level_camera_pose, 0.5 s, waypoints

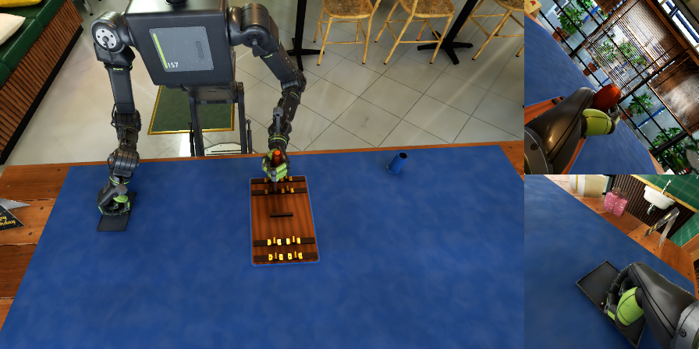R -511 824 369, 8 97 -24, -94 0 -33, 0, tips 18 39 106, 19 52 108, 6 44 70, -10 40 63, -21 39 57. L -19 639 399, -70 -5 -71, -71 11 69, 0, tips 35 -64 102, 20 -38 68, 6 -36 68, -9 -32 64, -21 -30 62. Base. Camera 824, -2 85 53, 100 2 0
R372706342508597476406500467000t500500500i500500500m500500500r500500500l500500500 L495660350430495429429511569000t500500500i500500500m500500500r500500500l500500500 B500500500

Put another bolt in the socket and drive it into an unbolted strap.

R373707343509597476406500466000t500501499i500499500r500500501l501500501 L495660350430496429429511570000t500498499i500491489m500490491r499488488l500489484 B500499500
